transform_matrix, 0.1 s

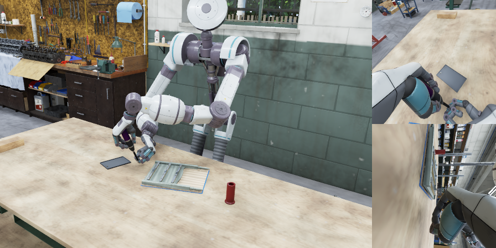R 677 -52 797, 83 -14 -53, 27 95 17, 0, tips 25 51 133, 28 66 135, 9 54 87. L 729 -66 924, -42 9 -90, -68 63 38, 23, tips 21 -31 153, 35 -72 154, 8 -75 154. Base. Camera 1921 1086 1608, -79 -52 -33, -56 83 3
right matrix: -0.482 0.266 0.835 0.677 0.288 0.948 -0.136 -0.052 -0.828 0.175 -0.533 0.797; gripper: 0.000; thumb: 0.025 0.051 0.133; index: 0.028 0.066 0.135; middle: 0.009 0.054 0.087
left matrix: -0.600 -0.679 -0.423 0.729 -0.773 0.627 0.090 -0.066 0.204 0.381 -0.902 0.924; gripper: 0.023; thumb: 0.021 -0.031 0.153; index: 0.035 -0.072 0.154; middle: 0.008 -0.075 0.154
base: 0.000 0.000 0.000

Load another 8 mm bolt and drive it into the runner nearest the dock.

right matrix: -0.482 0.266 0.835 0.677 0.288 0.948 -0.136 -0.052 -0.827 0.175 -0.534 0.798; thumb: 0.025 0.055 0.131; index: 0.028 0.065 0.135; middle: 0.009 0.054 0.086
left matrix: -0.702 -0.569 -0.429 0.730 -0.660 0.745 0.091 -0.068 0.267 0.347 -0.899 0.924; gripper: 0.007; thumb: 0.025 -0.066 0.141; index: 0.031 -0.058 0.148; middle: 0.007 -0.054 0.143
